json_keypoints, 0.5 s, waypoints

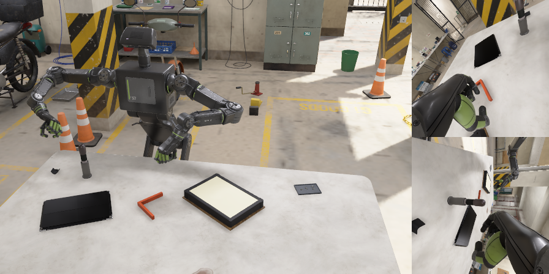R 453 -348 214, 71 14 -69, -19 98 0, 12, tips 17 27 107, 17 66 108, 6 43 75, -10 40 66, -21 39 59. L 432 258 153, 0 0 -100, -76 64 0, 17, tips 17 -24 107, 17 -69 107, 6 -44 74, -10 -40 66, -21 -39 60. Base. Camera 1925 877 1147, -85 -24 -47, -27 96 -1
{"right": {"points": [368.3, -364.4, 297.2, 456.4, -363.6, 214.1, 450.2, -331.8, 214.1], "thumb": [17.3, 27.5, 106.6], "index": [17.4, 66.3, 107.9], "middle": [6.5, 43.4, 74.5], "ring": [-9.8, 39.8, 65.7], "little": [-21.2, 38.6, 59.1]}, "left": {"points": [431.1, 257.9, 273.1, 417.3, 270.5, 153.1, 446.0, 246.3, 153.2], "thumb": [17.0, -24.1, 106.7], "index": [17.0, -69.2, 107.5], "middle": [6.1, -43.8, 74.1], "ring": [-9.7, -40.3, 65.6], "little": [-21.5, -38.9, 59.6]}, "base": [0.0, 0.0, 0.000]}

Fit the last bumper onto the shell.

{"right": {"points": [368.1, -365.0, 297.1, 456.1, -364.4, 214.0, 449.9, -332.4, 214.0], "thumb": [17.3, 27.4, 106.7], "index": [17.4, 66.7, 107.8], "middle": [6.5, 43.4, 74.7], "little": [-20.9, 38.6, 58.5]}, "left": {"points": [431.1, 257.5, 273.3, 417.4, 269.8, 153.3, 445.7, 246.0, 153.4], "thumb": [16.9, -24.4, 106.9], "index": [16.9, -68.5, 107.5], "middle": [6.1, -43.6, 73.7], "ring": [-9.7, -41.0, 64.9], "little": [-21.5, -39.1, 59.0]}, "base": [-20.4, -66.6, 0.080]}
